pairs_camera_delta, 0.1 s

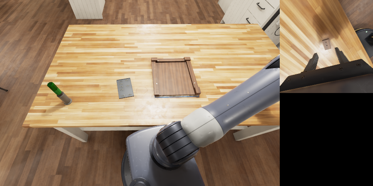R 660 27 739, 0 51 86, -36 80 -48, 58. Base. Camera 1481, 0 -51 -86

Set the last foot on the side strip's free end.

position x=+7 y=+7 z=-5 rotation rx=+0.0 ry=+0.3 rz=+0.6 grip=-1 | base forward=+0 left=+0 turn_left=+0.0
